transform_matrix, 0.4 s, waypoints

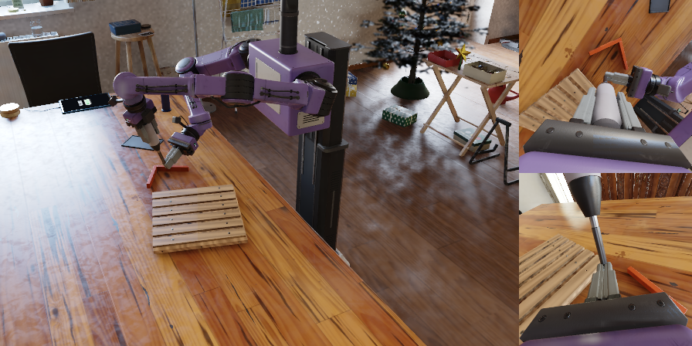R 516 -9 94, 78 46 -43, 50 -86 0, 1. L 570 22 235, -28 -19 -94, -81 -47 34, 37. Base. Camera 883 1519 987, -37 -77 -52, -90 43 0
right matrix: 0.374 0.503 0.779 0.516 0.214 -0.864 0.455 -0.009 0.902 -0.003 -0.431 0.094; gripper: 0.001
left matrix: 0.507 -0.815 -0.282 0.570 -0.862 -0.470 -0.191 0.022 0.023 0.340 -0.940 0.235; gripper: 0.037
base: 0.000 0.000 0.000

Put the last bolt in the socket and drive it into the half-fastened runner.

right matrix: 0.375 0.503 0.779 0.517 0.214 -0.864 0.455 -0.009 0.902 -0.004 -0.432 0.095; gripper: 0.016
left matrix: 0.505 -0.813 -0.290 0.569 -0.863 -0.468 -0.191 0.021 0.019 0.347 -0.938 0.235; gripper: 0.027
